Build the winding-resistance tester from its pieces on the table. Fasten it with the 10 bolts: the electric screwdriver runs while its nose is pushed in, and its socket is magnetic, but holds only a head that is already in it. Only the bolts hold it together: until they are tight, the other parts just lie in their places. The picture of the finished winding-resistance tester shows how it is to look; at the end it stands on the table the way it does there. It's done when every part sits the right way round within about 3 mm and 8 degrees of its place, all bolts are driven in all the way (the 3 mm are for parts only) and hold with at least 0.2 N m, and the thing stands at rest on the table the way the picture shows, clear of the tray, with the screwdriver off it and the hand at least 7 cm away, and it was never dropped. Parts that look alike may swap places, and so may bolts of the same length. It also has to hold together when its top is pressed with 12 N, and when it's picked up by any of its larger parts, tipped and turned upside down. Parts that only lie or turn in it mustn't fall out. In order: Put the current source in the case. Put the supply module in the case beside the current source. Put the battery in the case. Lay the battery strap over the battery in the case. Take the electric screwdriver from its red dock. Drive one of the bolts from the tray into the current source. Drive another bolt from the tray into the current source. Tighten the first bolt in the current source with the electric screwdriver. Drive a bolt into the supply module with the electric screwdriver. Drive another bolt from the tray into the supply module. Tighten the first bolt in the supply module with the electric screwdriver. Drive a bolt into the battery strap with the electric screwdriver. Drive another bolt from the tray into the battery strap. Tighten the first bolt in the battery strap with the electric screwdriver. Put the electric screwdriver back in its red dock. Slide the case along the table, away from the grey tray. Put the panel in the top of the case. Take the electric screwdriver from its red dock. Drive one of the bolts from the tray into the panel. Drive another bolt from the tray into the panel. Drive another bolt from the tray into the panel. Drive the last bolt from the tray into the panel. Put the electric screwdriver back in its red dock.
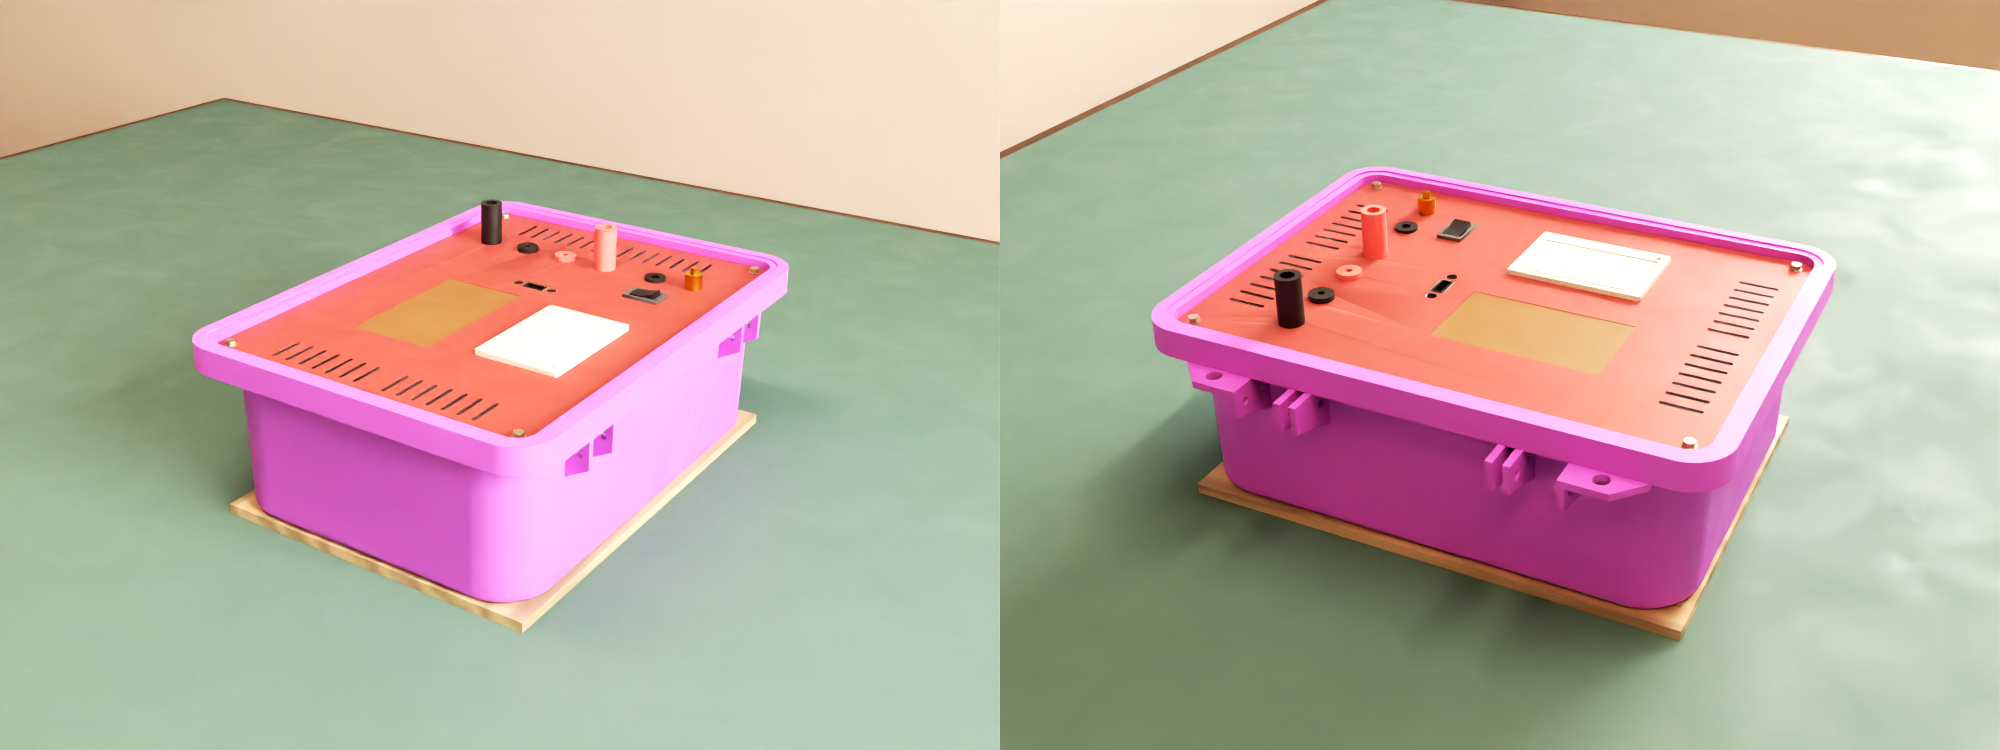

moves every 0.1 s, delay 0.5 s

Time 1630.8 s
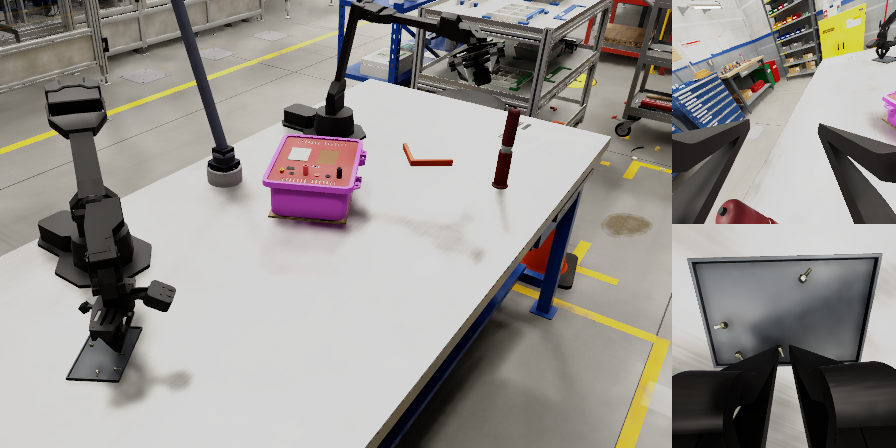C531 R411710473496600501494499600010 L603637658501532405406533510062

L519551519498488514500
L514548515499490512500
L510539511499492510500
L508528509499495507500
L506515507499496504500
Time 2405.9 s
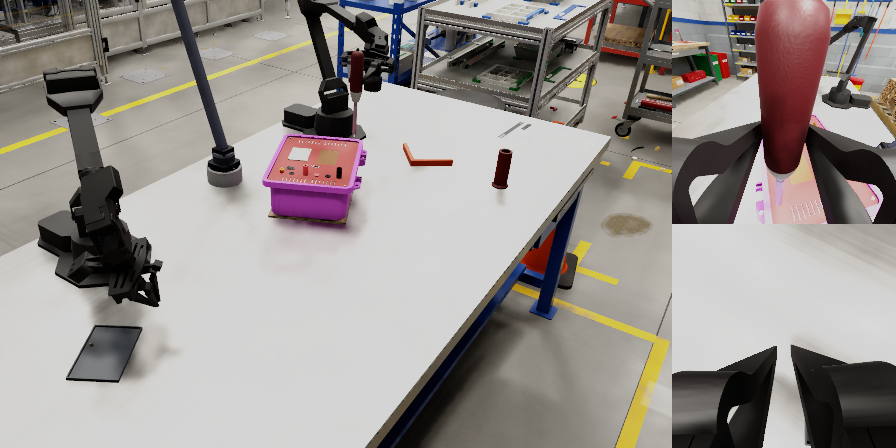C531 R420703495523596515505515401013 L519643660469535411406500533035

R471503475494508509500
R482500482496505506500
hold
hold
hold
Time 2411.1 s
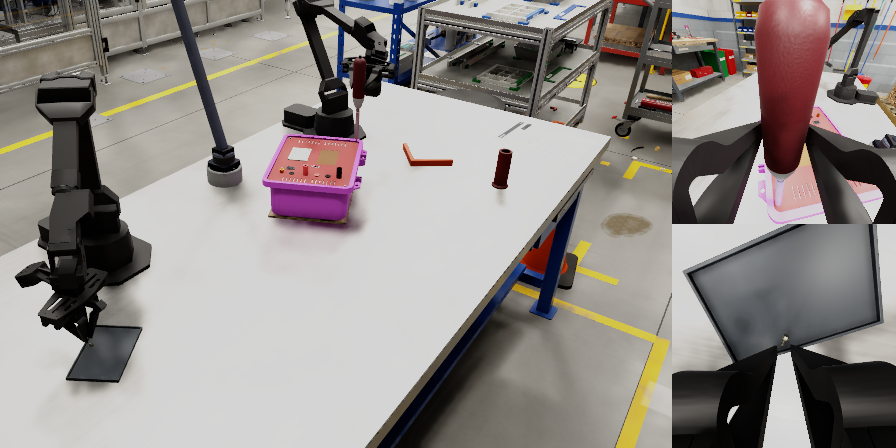C531 R393710479495600502475501403013 L521649664472536411404500530035

hold
hold
hold
hold
hold
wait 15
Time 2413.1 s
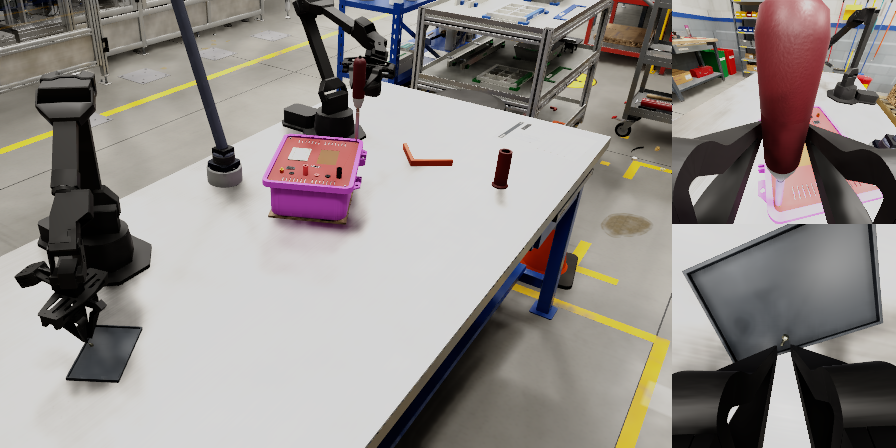C531 R393710479496600502475501403013 L521649664472536411404500530035

hold
hold
hold
hold
hold
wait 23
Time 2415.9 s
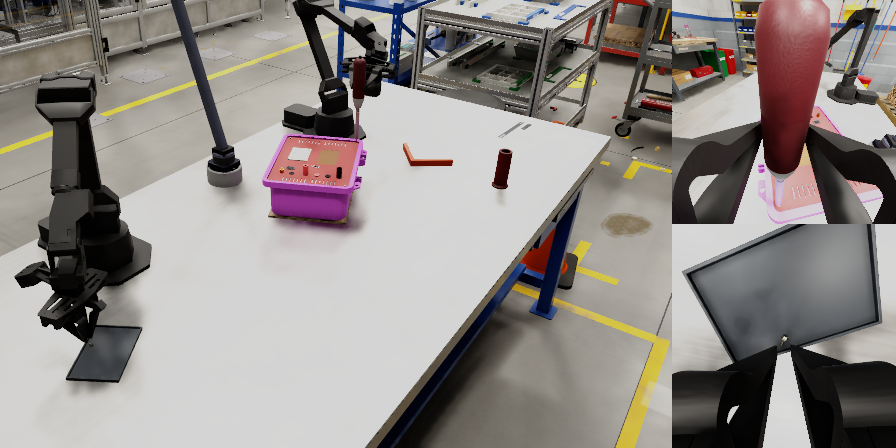C531 R393710479496600502475501403013 L521649664472536411404499530035

hold
hold
hold
hold
hold
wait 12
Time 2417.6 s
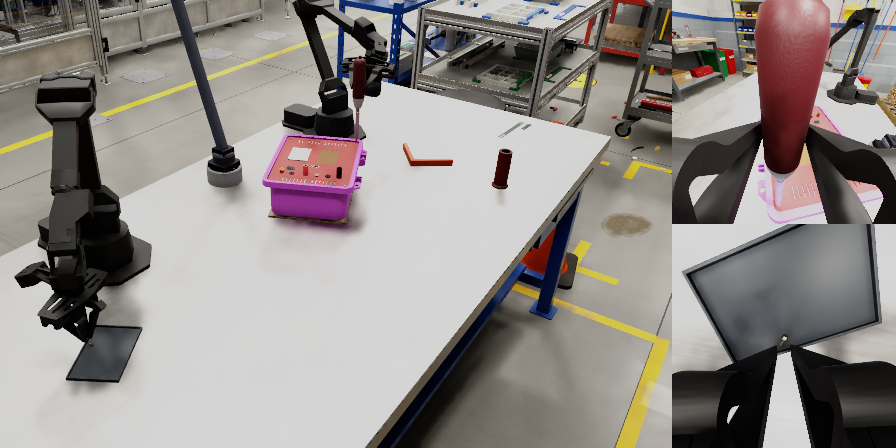C531 R393710479496600502475501403013 L521649664472536411404499530035

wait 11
L501490499
hold
hold
hold
hold
hold
hold
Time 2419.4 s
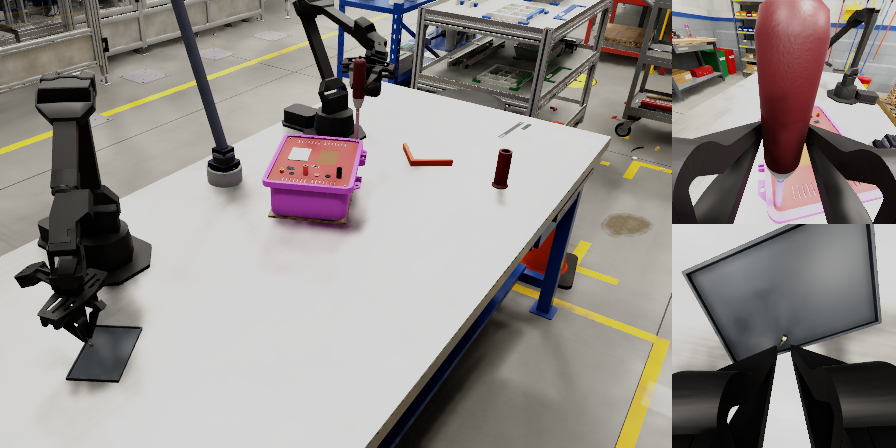C531 R393710478496600502475501403013 L521649664472536411404499530035

hold
hold
hold
hold
hold
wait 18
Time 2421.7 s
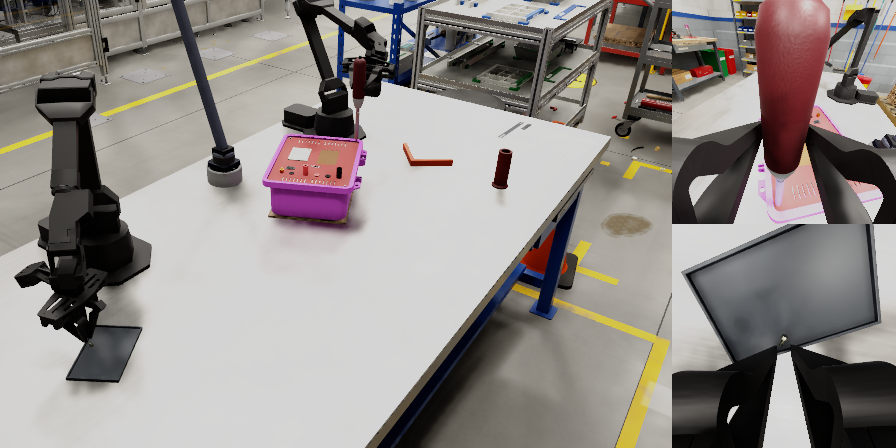C531 R393710478495600502475501403013 L521649664472536411404499530035

hold
hold
hold
hold
hold
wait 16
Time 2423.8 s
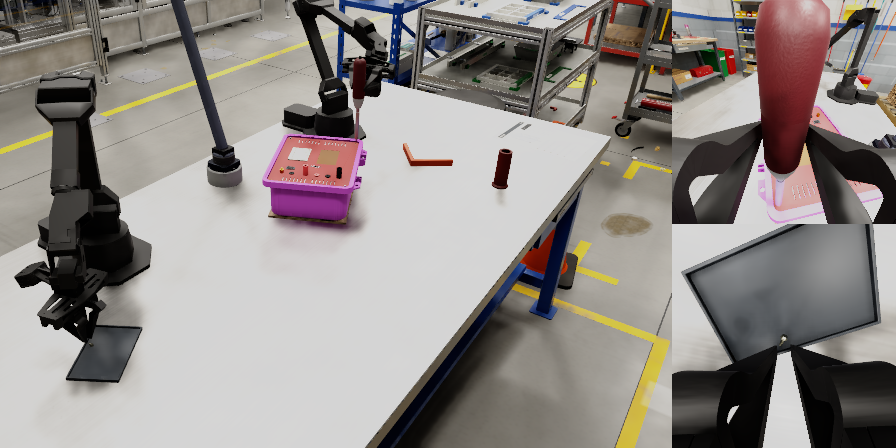C531 R393710478495600502475501403013 L521649664472536411404499530035

hold
hold
hold
hold
hold
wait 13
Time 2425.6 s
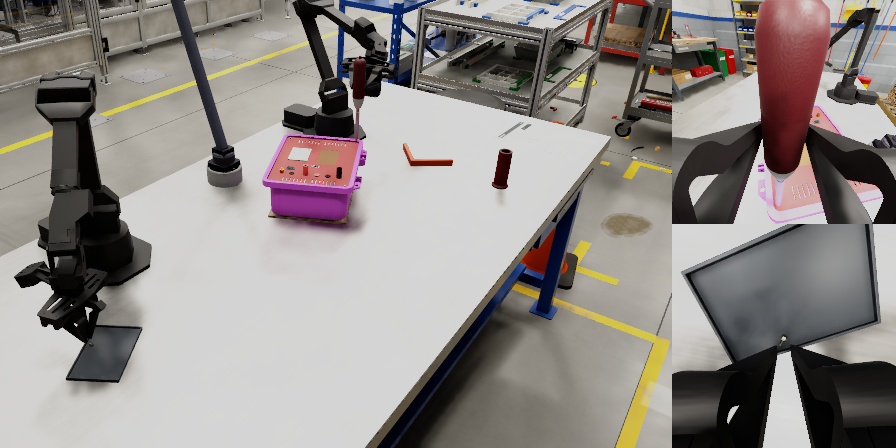C531 R393710478495600502475501403013 L521649664472536411404499529035

hold
hold
hold
hold
hold
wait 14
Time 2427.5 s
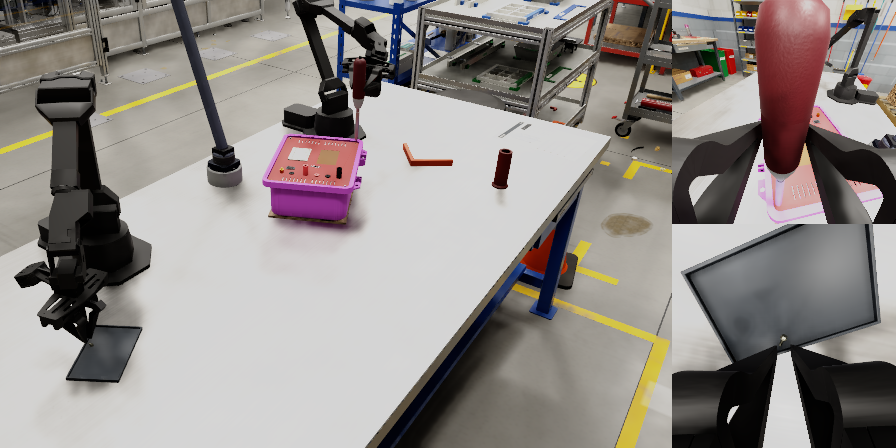C531 R392710478496600502475501403013 L521649664472536411404499529035

hold
hold
hold
hold
hold
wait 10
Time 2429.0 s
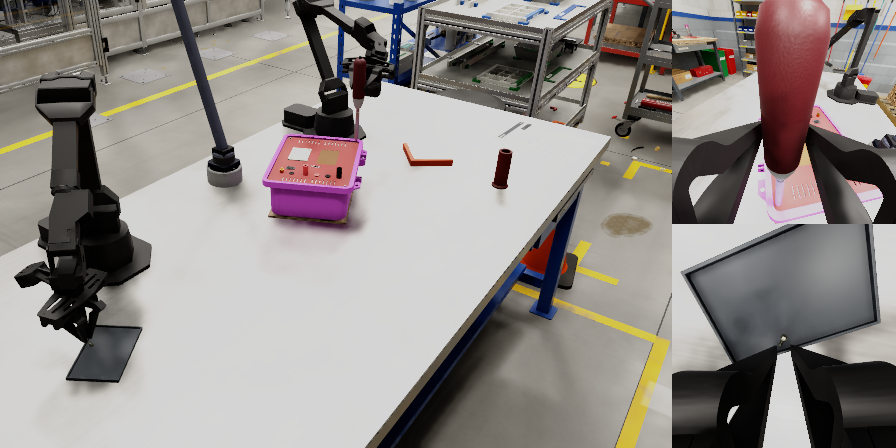C531 R392710478496600502475501403013 L521649664472536411404499529035

hold
hold
hold
hold
hold
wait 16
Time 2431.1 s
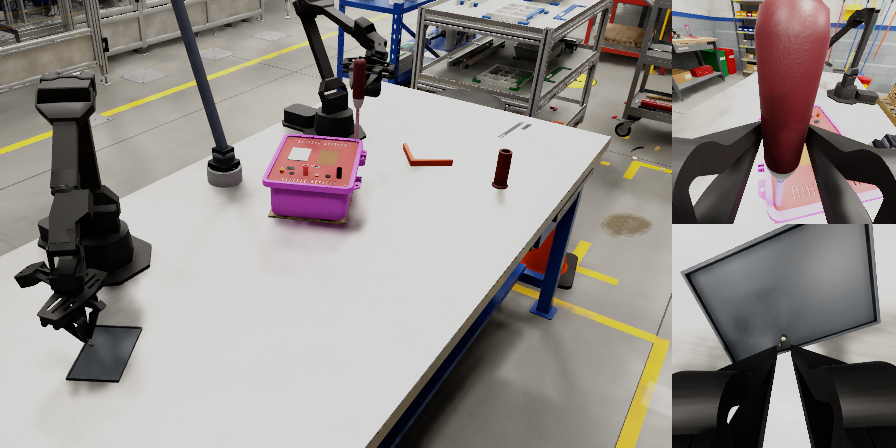C531 R392710478496600502475501403013 L521649664472536411404499529035

hold
hold
hold
hold
hold
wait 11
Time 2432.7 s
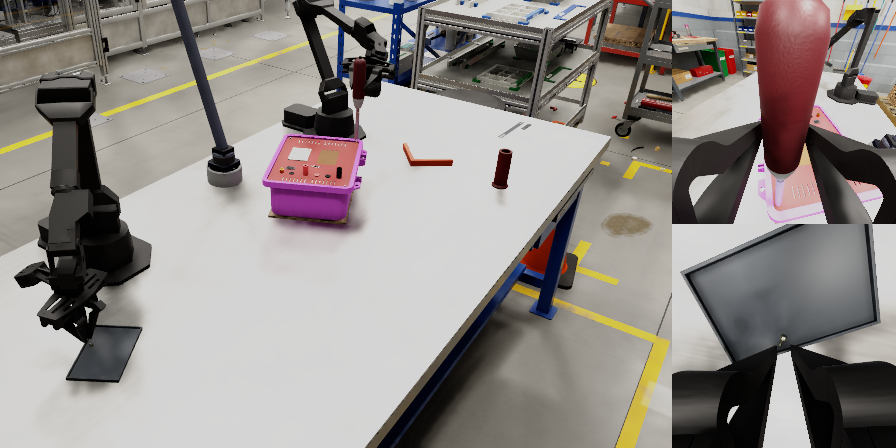C531 R392710478496600502475501403013 L521649664472536411404499529035

hold
hold
hold
hold
hold
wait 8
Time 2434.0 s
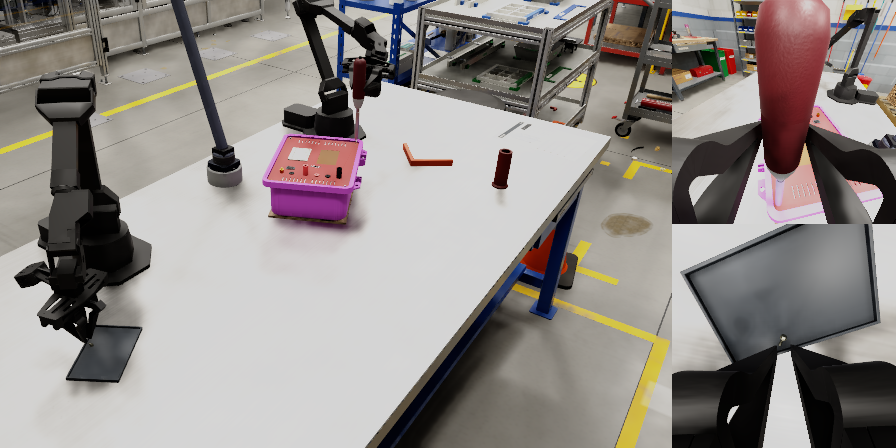C531 R392710478496600502475501403013 L521649664472536411404499529035

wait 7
L499491499
L498493499
L497493500
L497493500
hold
hold
hold
hold
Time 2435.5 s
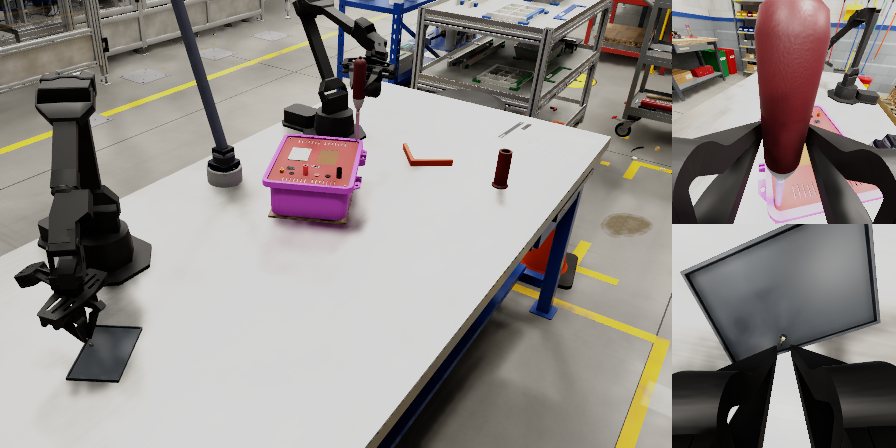C531 R392710478496600502475501403013 L521649664473536411404499529035

hold
hold
L497489499
L498488498
L498487498
L498487498
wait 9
L499488498
hold
hold
L501488497
hold
L501488496
L500489497
L498491498
L496493499
hold
L496494500
L498492500
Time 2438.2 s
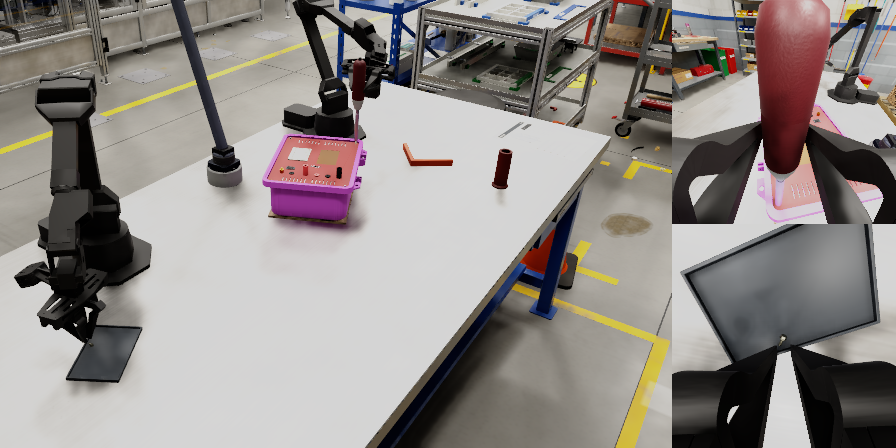C531 R392710478495600502475501403013 L521650664473536411404499529035

L498493500
L498493500
L499494500
hold
hold
hold
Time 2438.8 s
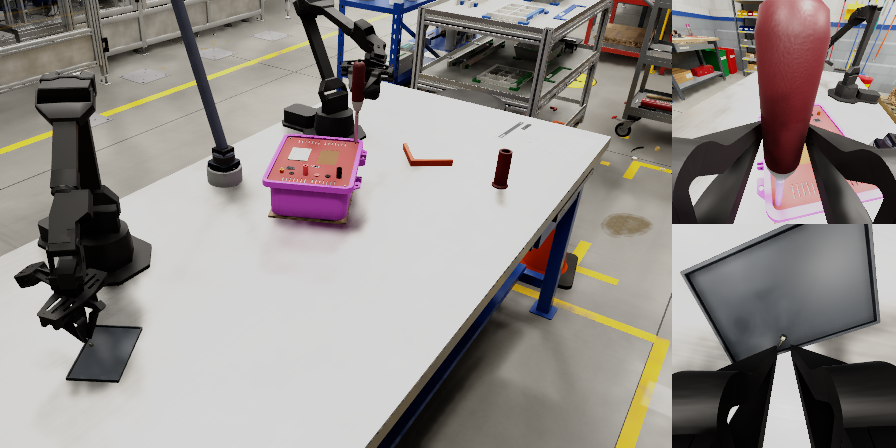C531 R392710478495600502475501403013 L520651664473536411404499529035

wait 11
L499492499
hold
hold
hold
hold
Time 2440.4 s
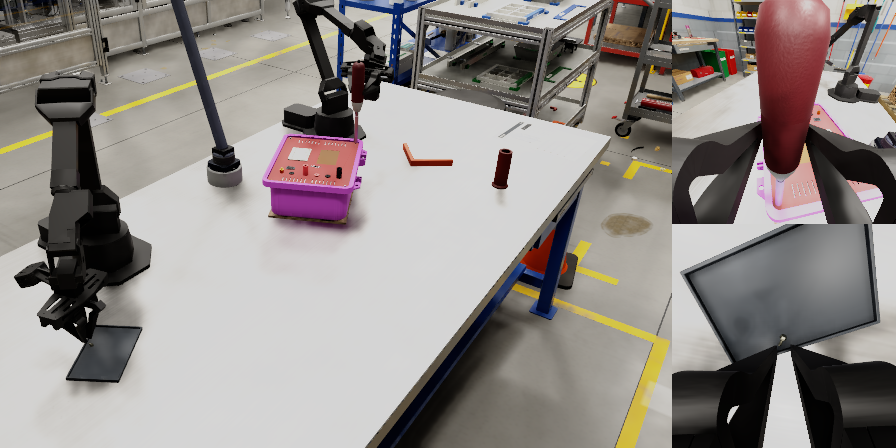C531 R392710478495600502475501403013 L520652664473536411404500529035

hold
hold
hold
hold
hold
hold
hold
hold
hold
hold
hold
hold
hold
hold
hold
hold
hold
hold
hold
hold
hold
hold
hold
hold
hold
hold
hold
hold
hold
hold
hold
hold
hold
hold
hold
hold
hold
hold
hold
hold
hold
hold
hold
hold
hold
hold
hold
hold
hold
hold
hold
hold
hold
hold
L499492499498500500500
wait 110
L499493500
L499494500
L499495501
L499496502
L500497502
L500497502
L500497502
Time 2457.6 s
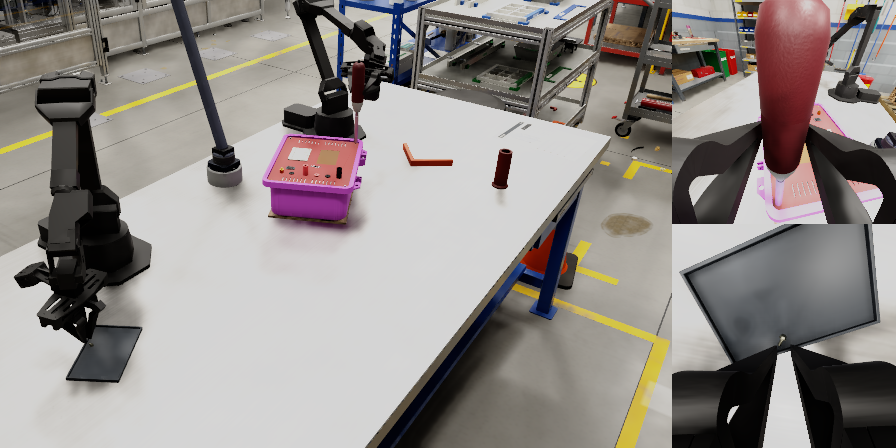C531 R392710478495600502475501403013 L520652664473536411404500529035

hold
hold
hold
hold
hold
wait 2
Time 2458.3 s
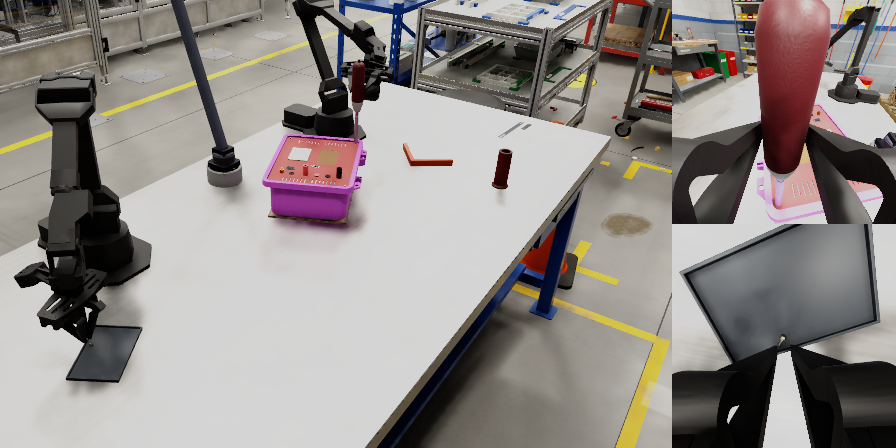C531 R392710478495600502475501403013 L520652665473535410404500529035

hold
hold
hold
hold
hold
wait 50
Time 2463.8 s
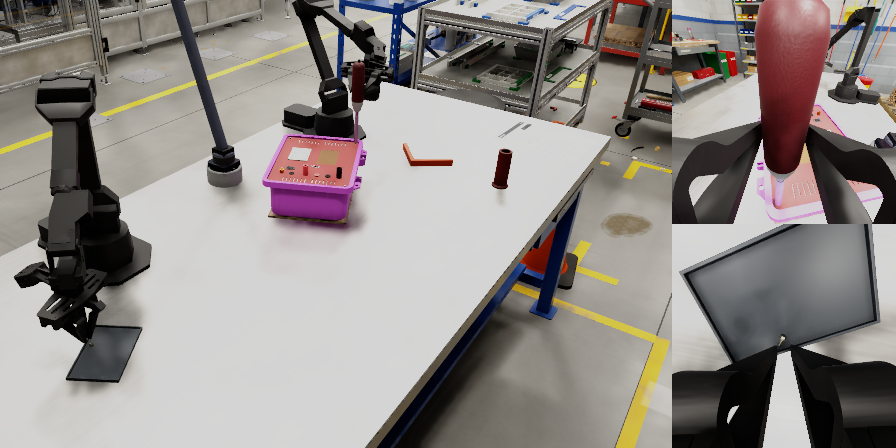C531 R392710478495600502475501403013 L520652665473535410404500529035

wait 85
L500498501
hold
L500499501
hold
L501500502
hold
L501501502
L501502502
hold
L501503502
L501503502
L501504502
hold
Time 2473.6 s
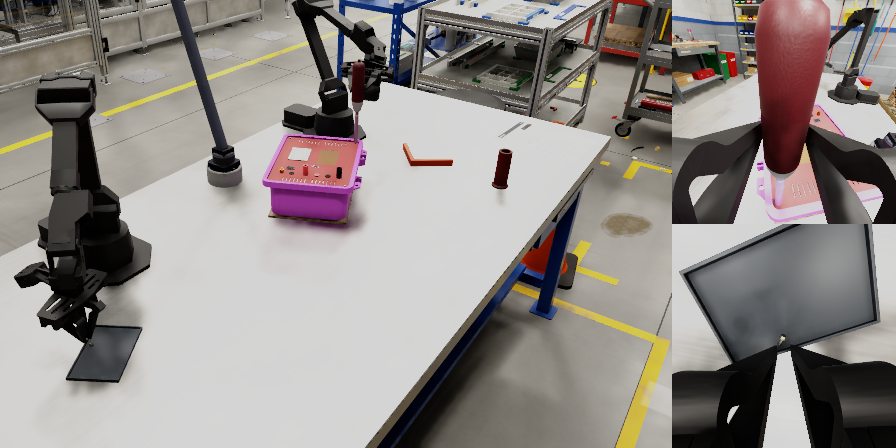C531 R392710478496600502475501403013 L520652665472534410404500529035

hold
hold
hold
hold
hold
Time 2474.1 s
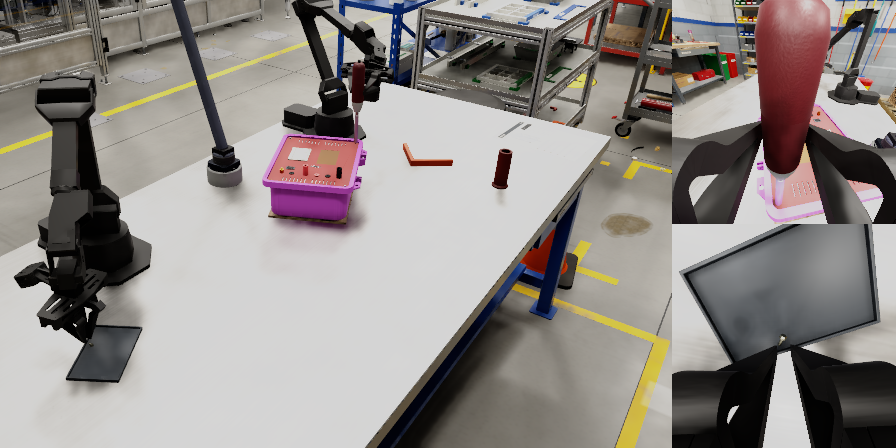C531 R392710478496600502475501403013 L520652666472534410404500529035

hold
hold
hold
hold
hold
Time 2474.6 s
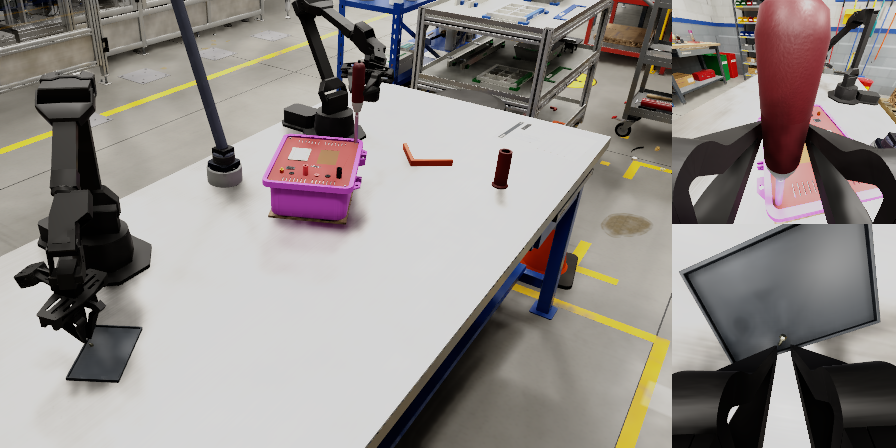C531 R392710478496600502475501403013 L520652666472533410404500529035

hold
hold
hold
hold
hold
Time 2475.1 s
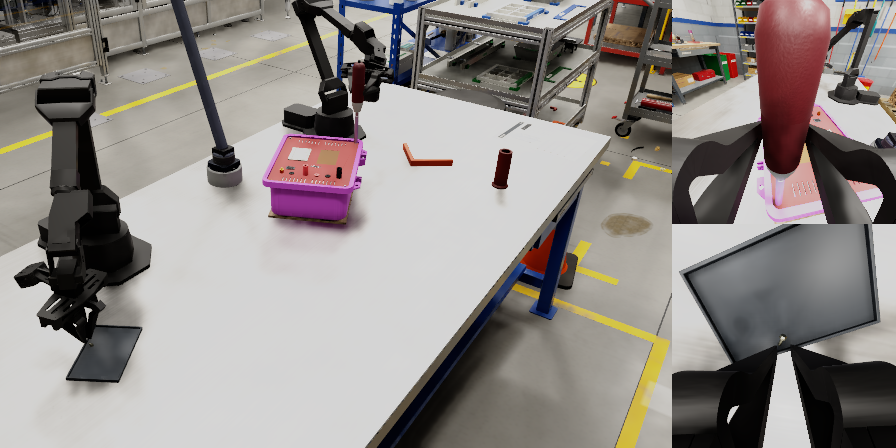C531 R392710478496600502475501403013 L520652666472533410404500529035

hold
hold
hold
hold
hold
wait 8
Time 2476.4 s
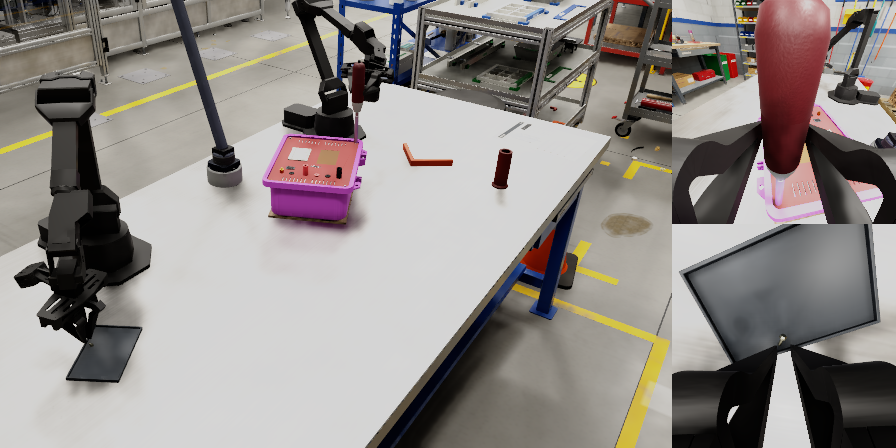C531 R392710478496600502475501403013 L520652666472533410404500529035

L501503502
L501504502
hold
hold
hold
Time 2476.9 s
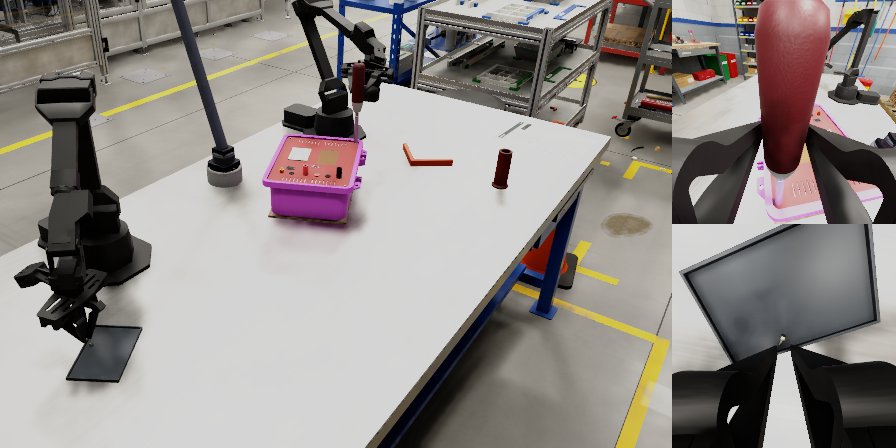C531 R392710478496600502475501403013 L520652666472533410404500529035

hold
hold
hold
hold
hold
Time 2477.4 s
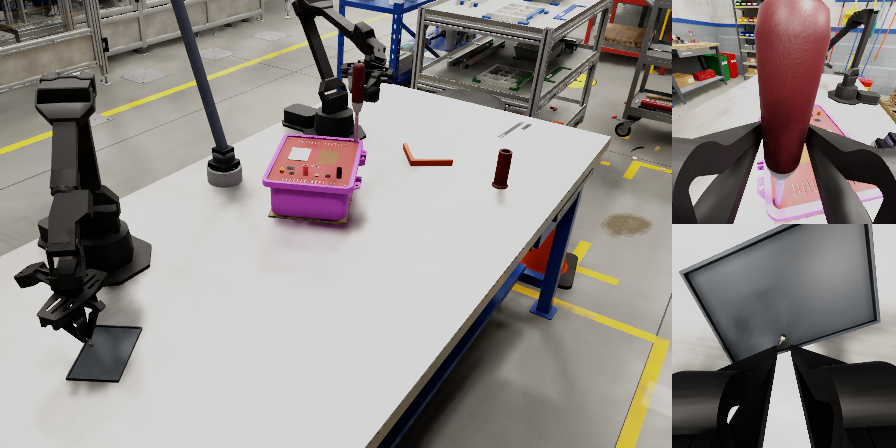C531 R392710478496600502475501403013 L520653666472533410404500529035

hold
hold
hold
hold
hold
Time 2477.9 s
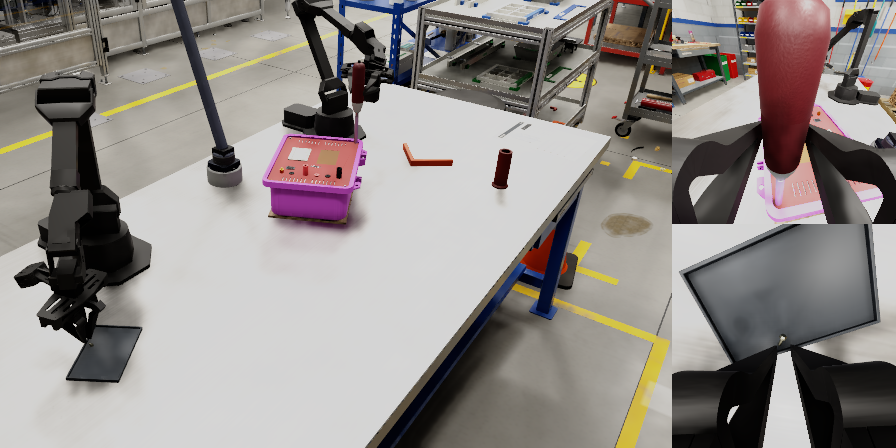C531 R392710478496600502475501403013 L520653666472533410404500529035

hold
hold
hold
hold
hold
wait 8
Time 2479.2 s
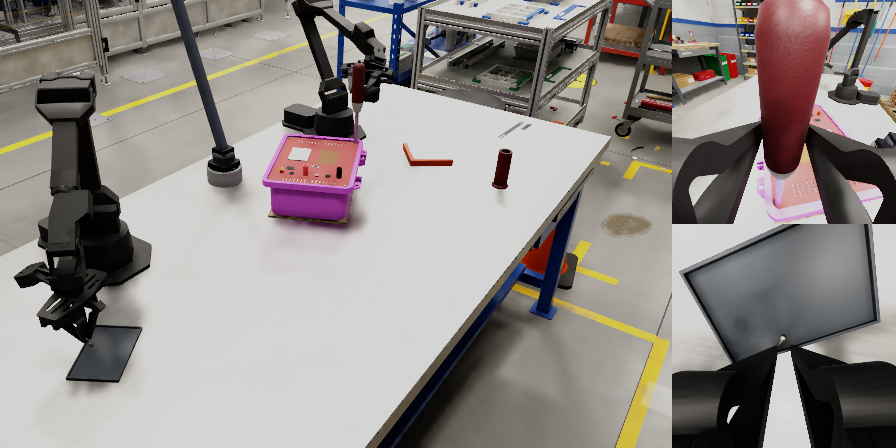C531 R392710478496600502475501403013 L520653666472533410404500529035

hold
hold
hold
hold
hold
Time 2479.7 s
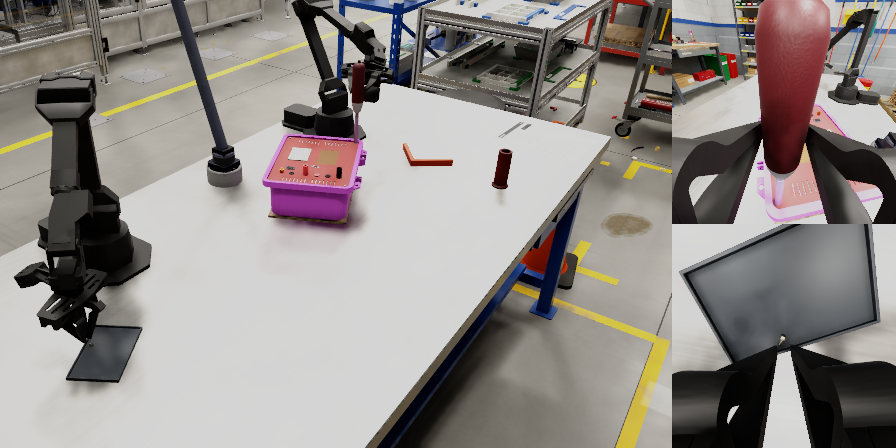C531 R392710478496600502475501403013 L520653666472533410404500529035

L501504502
L501505502
L501506502
L501506502
L501507502
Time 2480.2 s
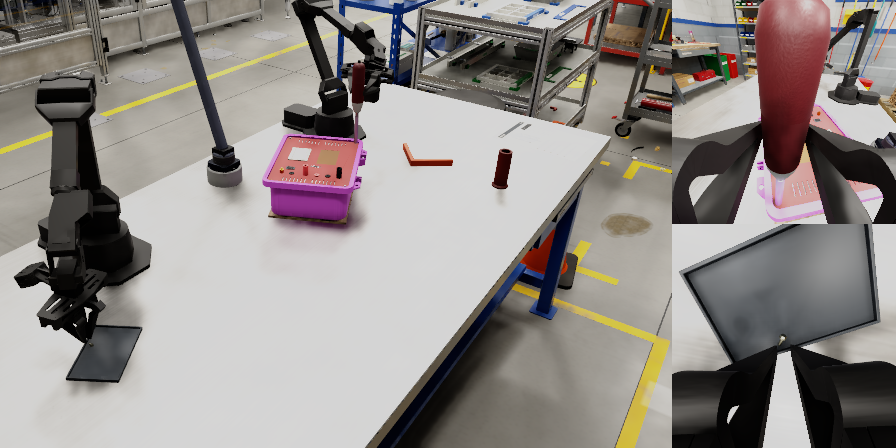C531 R392710478496600502475501403013 L520653666472533410404500529035

L501507502
L501508502
hold
hold
hold
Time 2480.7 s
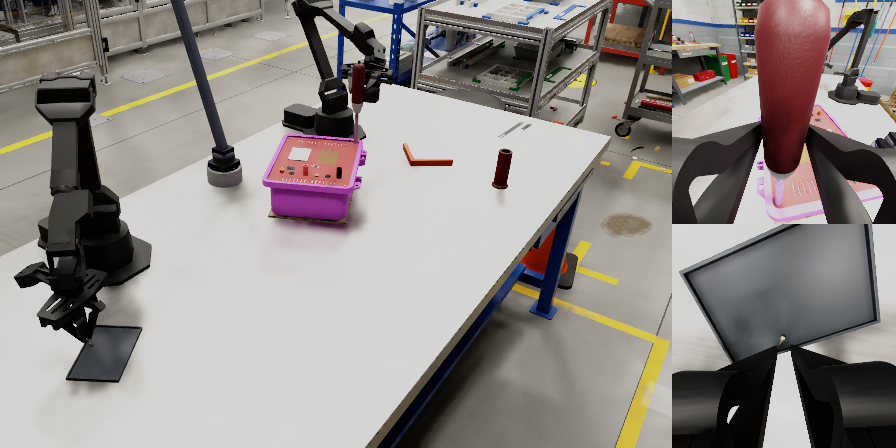C531 R392710478496600502475501403013 L520653666472533410404500529035

hold
hold
hold
hold
hold
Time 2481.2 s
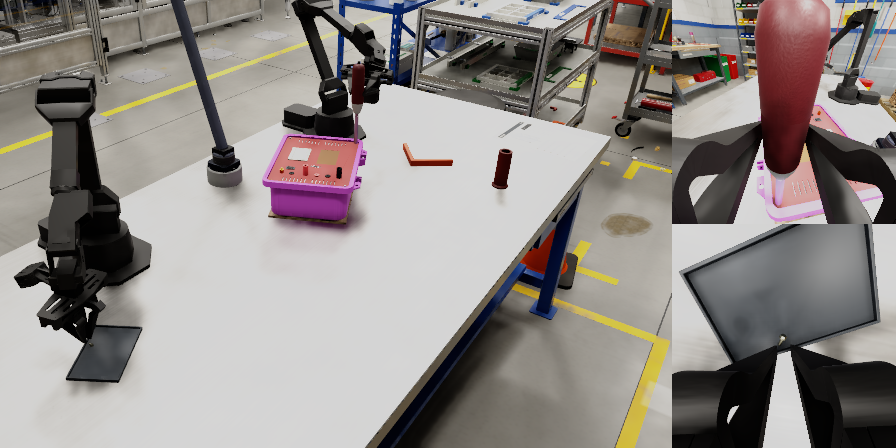C531 R392710478496600502475501403013 L520653666472533410404500529035

hold
hold
hold
hold
hold
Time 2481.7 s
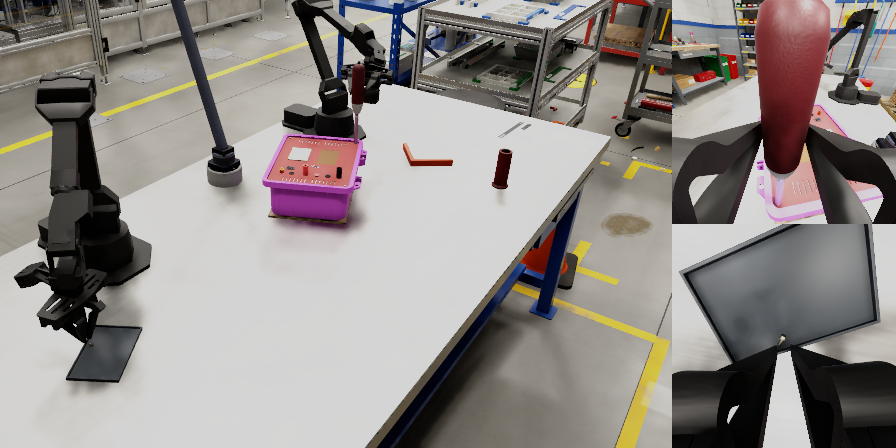C531 R392710478496600502475501403013 L520653666472533410404500529035

hold
hold
hold
hold
hold
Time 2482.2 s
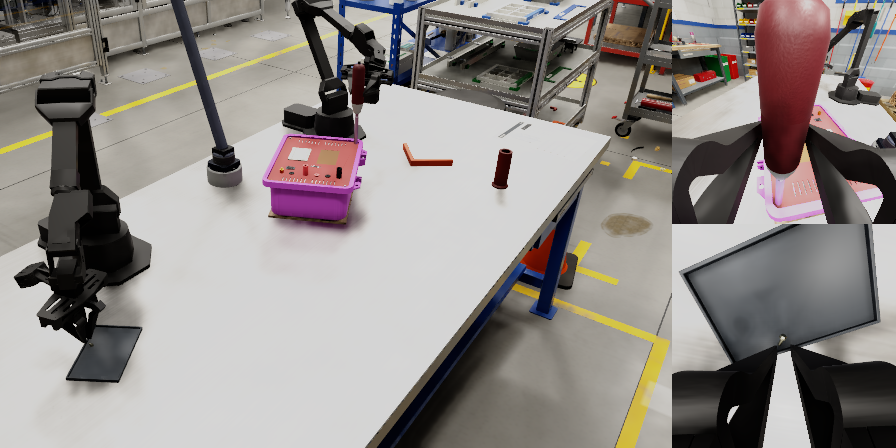C531 R392710478495600502475501403013 L520654666473532409404500529035

hold
hold
hold
hold
hold
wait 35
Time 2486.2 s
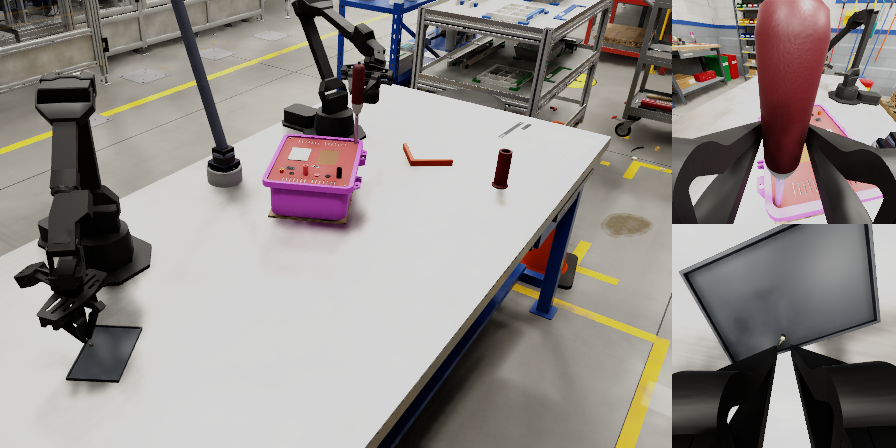C531 R392710478495600502475501403013 L520654666473532409404500529035

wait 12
L501500501500500499500
L502489498498500498500
L502482497496500498500
L501479497
L501478497
L501476497
L501471497
L501468498495500498500
L500467499495500498500
L500468499
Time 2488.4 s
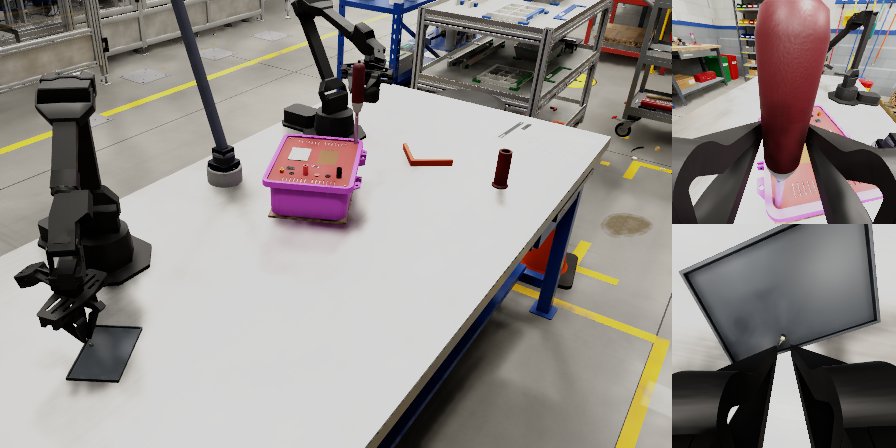C531 R392710478495600502475501403013 L520653666473532409404500529035

L501471499
L501475499
L501479499
hold
hold
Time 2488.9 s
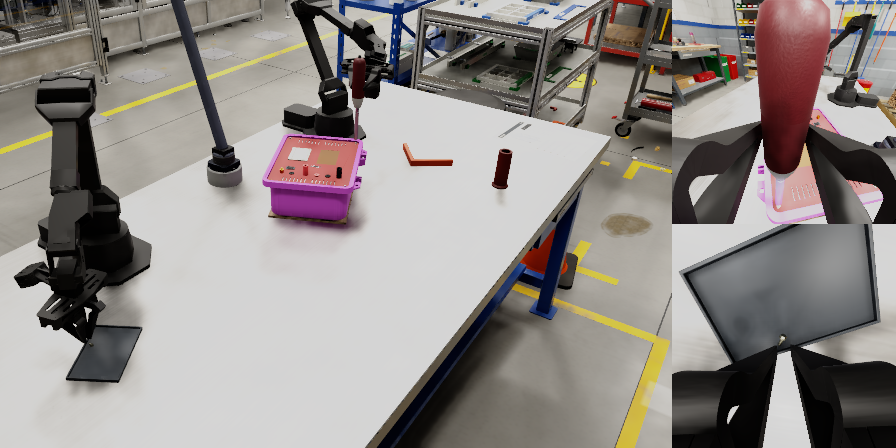C531 R392710478495600502475501403013 L520649666473532409404500529035

hold
hold
hold
hold
hold
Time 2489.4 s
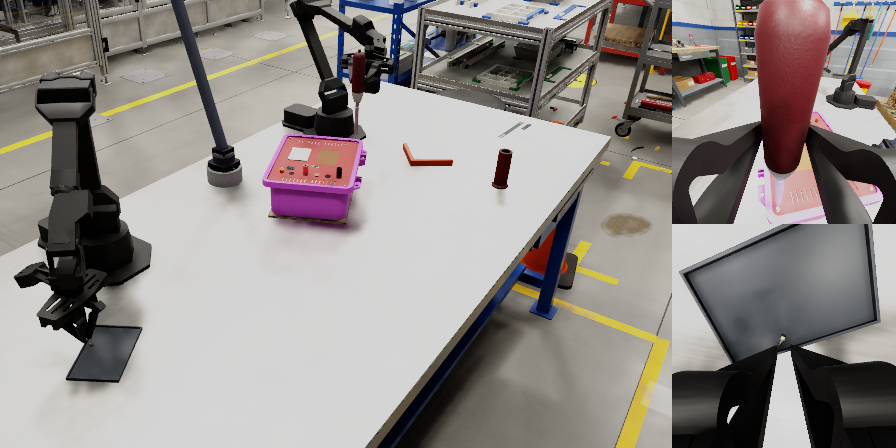C531 R392710478495600502475501403013 L520645666473532409404501529035

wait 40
R503497496
R507498494 L500486499
R510499493 L500487499
R513500492 L499488499497500500500
R514499491 L499489499
R512498491
R510497491 L499490499
hold
hold
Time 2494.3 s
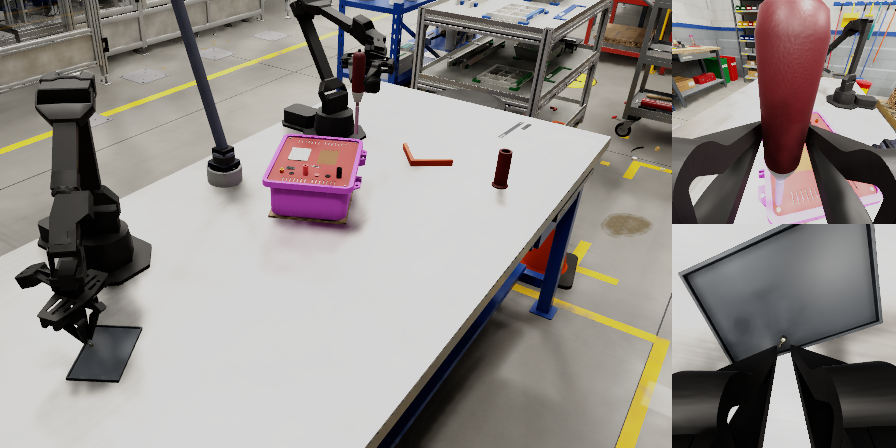C531 R393710478495600503474501403013 L520645666473532409404501529035

hold
hold
hold
hold
hold
